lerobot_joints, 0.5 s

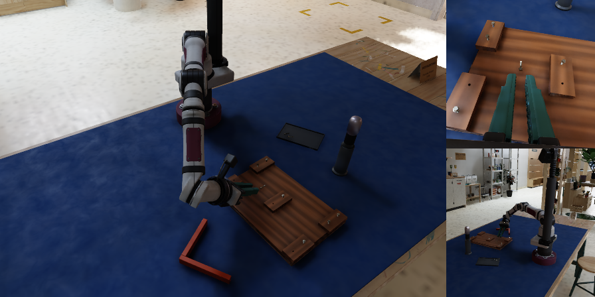R joints 31 80 43 -3 122 -2, 439 -87 48, -14 81 -57, 98 17 0, 12. Camera 923 -510 741, -63 42 -65, 55 83 1
{"j1.pos": 30.9, "j2.pos": 79.9, "j3.pos": 42.9, "j4.pos": -2.9, "j5.pos": 121.9, "j6.pos": -2.1, "grip.pos": 15}

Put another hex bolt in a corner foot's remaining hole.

{"j1.pos": 28.7, "j2.pos": 76.4, "j3.pos": 53.1, "j4.pos": 3.8, "j5.pos": 112.2, "j6.pos": 0.7, "grip.pos": 15}
